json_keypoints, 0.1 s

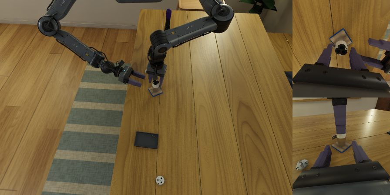R 386 -7 60, 36 91 -20, 93 -34 14, 60. L 418 73 88, 0 0 -100, -36 -93 0, 50. Base. Camera 1116 -11 918, -58 3 -81, 5 100 0
{"right": {"points": [343.2, -116.8, 83.5, 349.1, 6.0, 54.2, 423.5, -20.8, 65.2]}, "left": {"points": [418.1, 73.1, 208.3, 406.0, 40.8, 88.2, 430.8, 105.9, 88.3]}, "base": [0.0, 0.0, 0.000]}

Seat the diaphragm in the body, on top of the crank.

{"right": {"points": [343.3, -116.8, 83.7, 349.2, 6.1, 54.3, 423.6, -20.8, 65.3]}, "left": {"points": [419.1, 73.1, 216.2, 407.9, 40.4, 96.2, 430.9, 106.2, 96.3]}, "base": [0.0, 0.1, 0.000]}
